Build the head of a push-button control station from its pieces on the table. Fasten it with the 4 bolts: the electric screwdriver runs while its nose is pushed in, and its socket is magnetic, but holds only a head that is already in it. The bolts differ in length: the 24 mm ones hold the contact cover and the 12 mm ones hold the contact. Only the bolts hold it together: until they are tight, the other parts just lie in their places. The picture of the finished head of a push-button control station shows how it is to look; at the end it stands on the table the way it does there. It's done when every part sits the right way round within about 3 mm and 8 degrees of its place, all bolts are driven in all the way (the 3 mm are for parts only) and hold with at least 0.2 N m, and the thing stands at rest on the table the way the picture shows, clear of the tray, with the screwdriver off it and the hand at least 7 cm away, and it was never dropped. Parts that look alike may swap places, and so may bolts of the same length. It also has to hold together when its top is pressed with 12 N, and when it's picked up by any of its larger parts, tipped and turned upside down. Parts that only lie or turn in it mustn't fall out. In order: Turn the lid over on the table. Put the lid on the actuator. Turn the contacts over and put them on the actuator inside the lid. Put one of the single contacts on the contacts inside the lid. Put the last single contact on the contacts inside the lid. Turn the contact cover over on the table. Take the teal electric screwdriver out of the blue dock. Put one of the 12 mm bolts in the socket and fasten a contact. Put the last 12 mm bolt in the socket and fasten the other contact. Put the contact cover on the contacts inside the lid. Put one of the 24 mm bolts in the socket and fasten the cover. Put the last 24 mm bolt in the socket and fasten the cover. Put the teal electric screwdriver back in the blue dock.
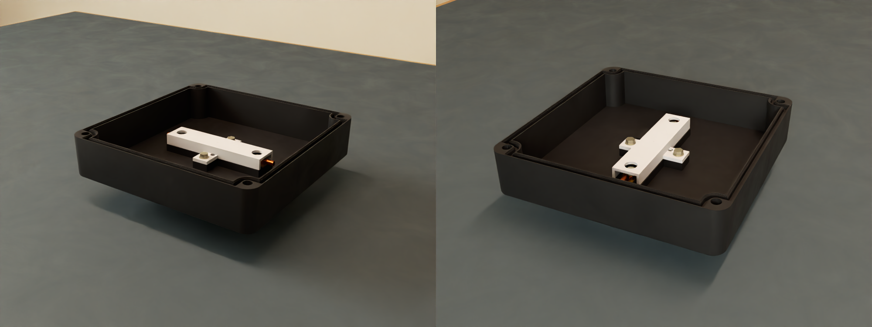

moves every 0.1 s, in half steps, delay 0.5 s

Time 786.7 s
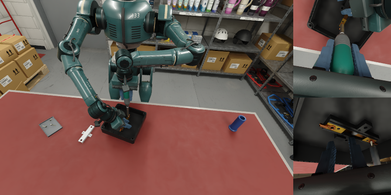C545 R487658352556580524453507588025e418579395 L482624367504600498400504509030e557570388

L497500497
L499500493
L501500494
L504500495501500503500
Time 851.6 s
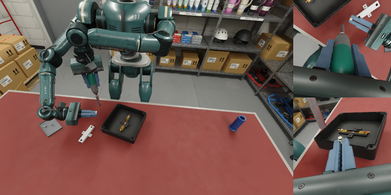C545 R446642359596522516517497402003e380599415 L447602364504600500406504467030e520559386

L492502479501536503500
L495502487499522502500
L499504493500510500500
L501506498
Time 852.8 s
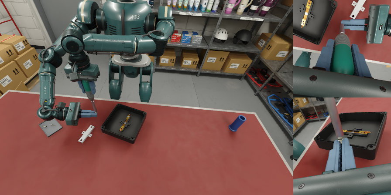C545 R446642359596522516517497402003e380599415 L444605357502600498400503510030e515560387

L501498498
L501498503
hold
L497500501
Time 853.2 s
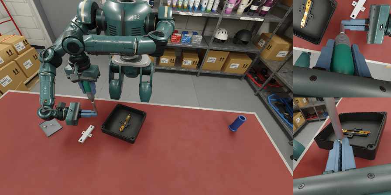C545 R446642359596522516517497402003e380599415 L444606357502600498400503510030e515560387

L499500497
L502500496
L503500499500496500500
L502500501500490500500
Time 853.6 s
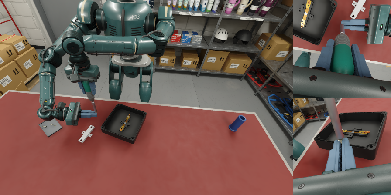C545 R446642359596522516517497402003e380599415 L444606357502600498400503510030e515560387

L499502502498498499500
L499502502498514499500
L500502500
L500500500500500500500
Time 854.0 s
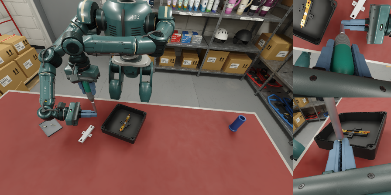C545 R446642359596522516517497402003e380599415 L444606357502600499400502509030e515561387

L500500500500492500500
L500498500
hold
hold
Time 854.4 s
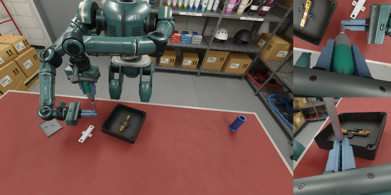C545 R446642359596522516517497402003e380599415 L444607357503600498401503513030e515561387

hold
hold
hold
hold
hold
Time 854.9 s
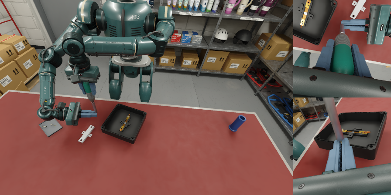C545 R446642359596522516517497402003e380599415 L444607357502600499400503509030e515561387

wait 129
R499500502500498500514
R500500500500498500506
R498500499
hold
R500500500500500500506
hold
hold
hold
R498498499500500500503 L500494500
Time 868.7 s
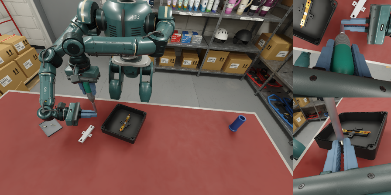C545 R446642359596522517518497402008e380599414 L444607357503600498400503509030e515561387

R492498499 L500486500
R482496496500502500503 L502476501
R467492495499502502500 L507468499
R467492495499504506500 L518472493
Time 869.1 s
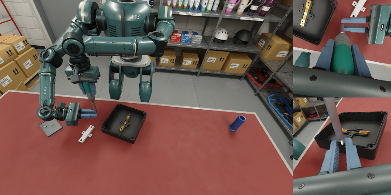C545 R446642359596522517518497402014e380599414 L444607357503600498400503509030e515561387

R504500502504510517500 L541496485
R547508512505516528505e454468519 L559520480
R576512522505522535500 L569532476
R587514527506526537500 L571534476
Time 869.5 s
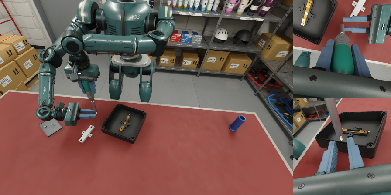C545 R444641359596522516517497402020e379598415 L444603357503600499400503509030e515559387

R588516527506528535500 L568532479
R590514524505528535500 L566532479499500497500
R589514521503528534500e532420446 L566532479
R580514517502524529500 L556530481
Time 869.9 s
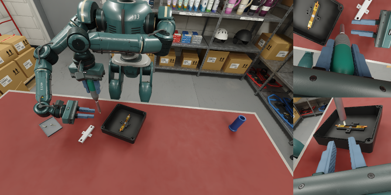C545 R447642359593536509509501400025e371593418 L453604354502600498400503509030e526561385

R561518509503518519500 L538526488
R547526503502512510500 L520528494
R534530497500506504500 L507526499
R527530494 L504526500
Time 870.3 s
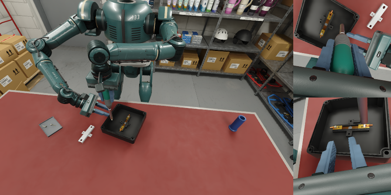C545 R466645365581559494489505401025e372581412 L468611349503600498400504509030e538564384

R521528496 L502522501
R517520496 L500518500
R510510498
hold
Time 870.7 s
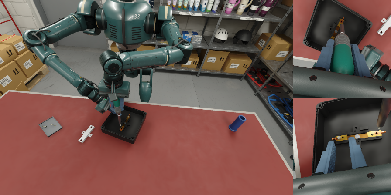C545 R479650367572568486477504403025e384572403 L475617347504600498400504509030e542567385

hold
hold
hold
hold
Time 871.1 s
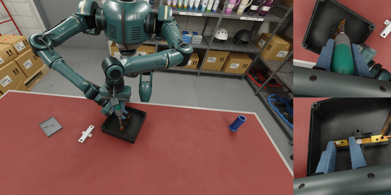C545 R483655366571569486477504403025e388576401 L475622347504600498400504509030e543569385

hold
hold
hold
hold
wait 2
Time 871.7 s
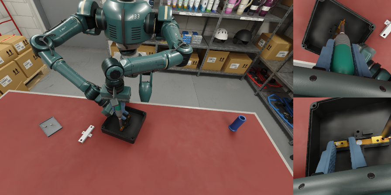C545 R483655366571569486477504403025e388576401 L475622347504600498400504509030e543569385

hold
hold
hold
hold
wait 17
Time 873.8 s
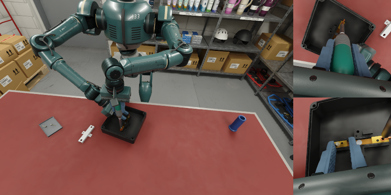C545 R483655366571569486477504403025e388576401 L475622347504600498400504509030e543569385

hold
hold
hold
hold
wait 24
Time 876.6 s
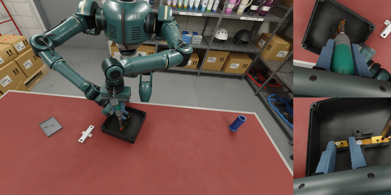C545 R483655366571569486477504403025e388576401 L475622347504600498400504509030e543569385

hold
hold
hold
hold
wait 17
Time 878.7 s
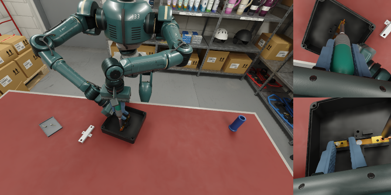C545 R483655366571569486477504403025e388576401 L475622347504600498400504509030e543569385

hold
hold
hold
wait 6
R500502500
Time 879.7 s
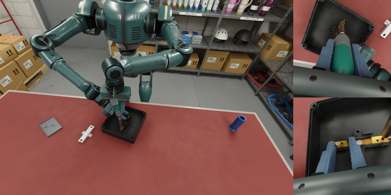C545 R483655366571569486477504403025e388576401 L475622347504600498400504509030e543569385

R503508499499500502500
R503514499
R503516499
R500516500
R499516502
R499518502
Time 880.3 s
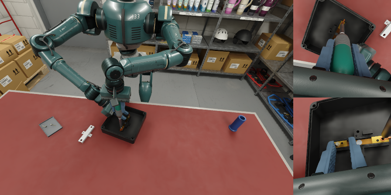C545 R483655366571569485477504403025e388576401 L475622347504600498400504509030e543569385

hold
hold
hold
hold
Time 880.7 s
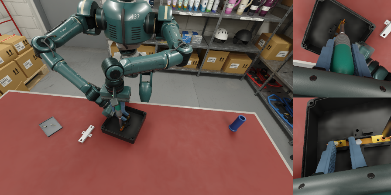C545 R484657365571569485477503403024e388578401 L475622347504600498400504509030e543569385

R499520502
R499522502
hold
hold
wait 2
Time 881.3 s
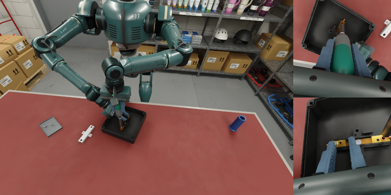C545 R483657365571568484477502403024e388579402 L475622347504600498400504509030e543569385

hold
hold
hold
hold
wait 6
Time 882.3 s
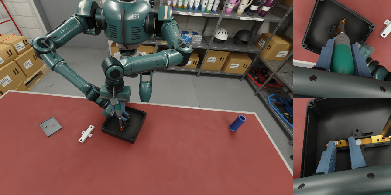C545 R483657365572568484477502403024e388579402 L475622347504600498400504509030e543569385

hold
hold
hold
hold
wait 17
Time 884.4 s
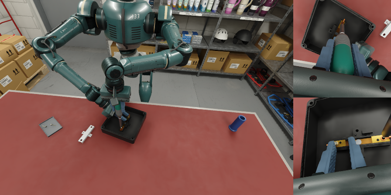C545 R483657365572568484477502403024e388579402 L475622347504600498400504509030e543569385

hold
hold
hold
hold
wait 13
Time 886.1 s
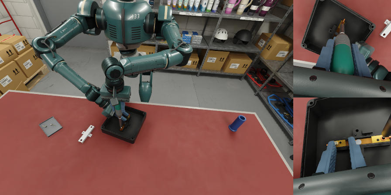C545 R483657365572568484477502403024e388579402 L475622347504600498400504509030e543569385

hold
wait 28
L501502498
L500504496
L500506496500498500500
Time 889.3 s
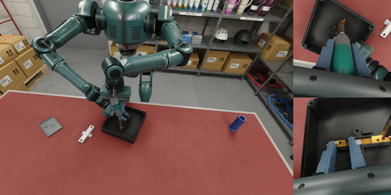C545 R483657365572568484477502403024e388579402 L475622347504600498400504509030e543569385

L499508497
L501508498
L501508498
hold
L500502496
hold
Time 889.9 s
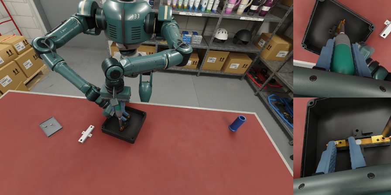C545 R483657365572568484477502403024e388579402 L475622347504600498400504508030e542570385

L503502497
L504502500
L504502502
hold
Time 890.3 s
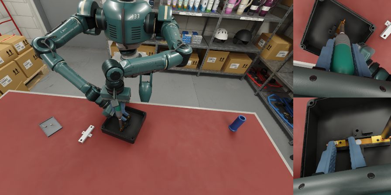C545 R483657365572568484477502403024e388579402 L475624347504600498400504508030e542570385

L497500501
L496500500503500499500
L494500498
L498500495
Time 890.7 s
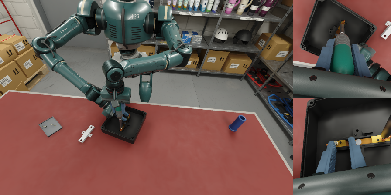C545 R483657365572568484477502403024e388579402 L475624347503600497400504508030e543570385

L501500494
L502500494
L503500497
L503502499
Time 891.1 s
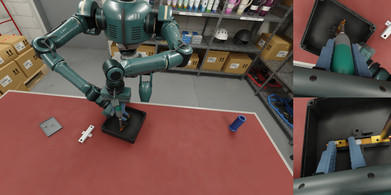C545 R483657365572568484477502403024e388579402 L475624348504600498400504508030e542570385

L500502500
L500504500
L501506498
L501508498
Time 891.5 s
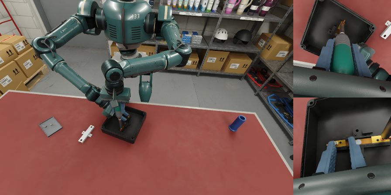C545 R483657365572568484477502403024e388579402 L475624347504600498400504508030e542570385

L501508498
L501506498
hold
hold
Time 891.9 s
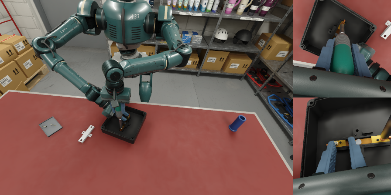C545 R483657365572568484477502403024e388579402 L475624347504600498400504508030e542570385

hold
hold
hold
hold
hold
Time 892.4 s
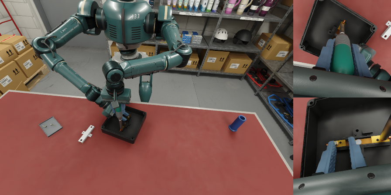C545 R483657365572568484477502403024e388579402 L475625347504600498400504508030e542571385

hold
L501506498
L501508498
L501510498
R499524502 L501510498
L501512498
hold
L500512500
L500512500
L501512498
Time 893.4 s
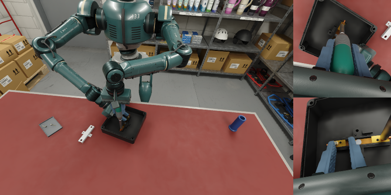C545 R483657365572568484477502403024e388579402 L475626347504600497400504508030e543571385

L501514498
hold
hold
hold
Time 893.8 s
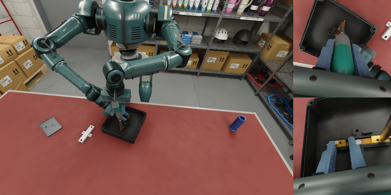C545 R483657365572568484477501403024e388579402 L475626347504600497400504508030e543571385

L501514498
hold
hold
hold
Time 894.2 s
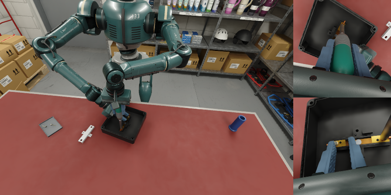C545 R483657365572568484477501403024e388579402 L475626347504600497400504508030e542572385

L500514500
hold
hold
L501514498
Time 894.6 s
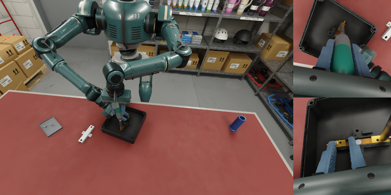C545 R483657365572568484477501403024e388579402 L475627347504600497400504508030e542572385

hold
L501514498
hold
L500514500
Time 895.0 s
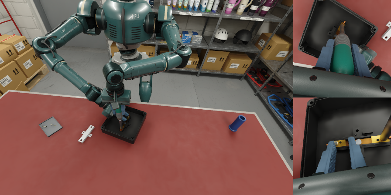C545 R483657365572568484477501403024e388579402 L475627347504600497400504508030e542572385

hold
L501514498
L501514498
hold
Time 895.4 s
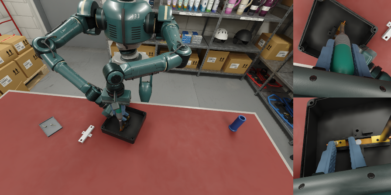C545 R483657365572568484477501403024e388579402 L475627347504600497400504508030e542572385

L500516500
hold
hold
L501514498
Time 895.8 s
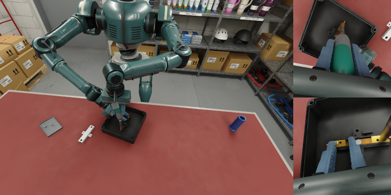C545 R483657365572568484477501403024e388579402 L475627347504600498400504508030e542572385

hold
L501516498
L501512498
hold
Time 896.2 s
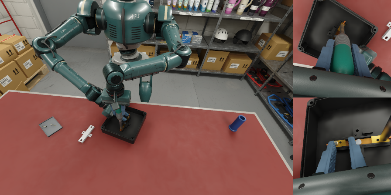C545 R483657365572568484477501403024e388579402 L475628347504600497400504508030e542572385

L503512499
R499522502505500504500
R499524502
hold
